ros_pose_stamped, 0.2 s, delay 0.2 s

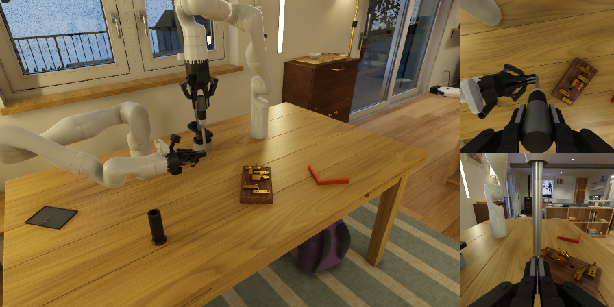R 333 -188 174, -1 99 -11, 100 1 1, 2. L 331 -166 371, 2 0 -100, 15 99 0, 31. Camera 1186 -617 687, -73 49 -48, 57 82 -3
right_pose: {position: {x: 0.3330, y: -0.1879, z: 0.1745}, orientation: {x: -0.523, y: -0.531, z: -0.471, w: 0.472}}
right_gripper: {position: 0.0016}
left_pose: {position: {x: 0.3312, y: -0.1663, z: 0.3705}, orientation: {x: 0.077, y: 0.997, z: 0.001, w: 0.007}}
left_gripper: {position: 0.0310}

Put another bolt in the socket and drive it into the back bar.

right_pose: {position: {x: 0.3328, y: -0.1870, z: 0.1745}, orientation: {x: -0.524, y: -0.530, z: -0.471, w: 0.472}}
right_gripper: {position: 0.0166}
left_pose: {position: {x: 0.3314, y: -0.1669, z: 0.3714}, orientation: {x: 0.077, y: 0.997, z: -0.005, w: 0.007}}
left_gripper: {position: 0.0000}
